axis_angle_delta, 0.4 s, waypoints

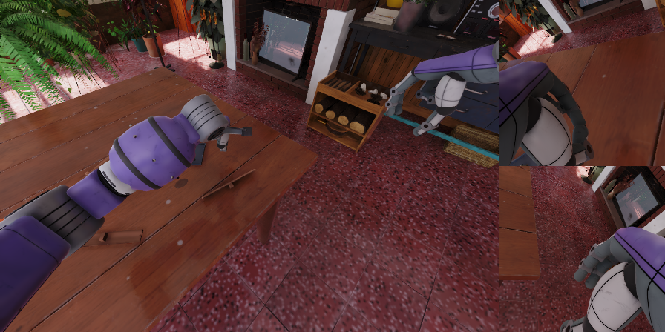R 485 -300 253, 0 0 -100, 98 21 0, 48, tips 15 15 124, 24 78 125, 6 78 125, -10 40 66. L 615 70 59, 8 1 -100, -100 -1 -8, 0, tips 18 -41 105, 20 -54 107, 6 -45 63, -10 -43 56. Base. Head -1 50. Camera 183 -1 478, 64 -1 -77, -1 -100 0

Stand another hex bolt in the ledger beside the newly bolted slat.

right position: 0.0 0.0 0.0; gripper: 4.7; thumb: 0.0 0.0 0.0; index: 0.0 0.0 0.0; ring: 0.0 0.0 0.0
left position: -0.8 -4.3 0.6; rotation: -0.01 0.02 -1.00 17.5; thumb: 0.0 -0.3 -0.2; index: 0.0 0.2 -0.1; middle: 0.0 0.1 0.1; ring: 0.0 0.0 0.0
base: 0.0 0.0 0.0
head: -0.1 0.0
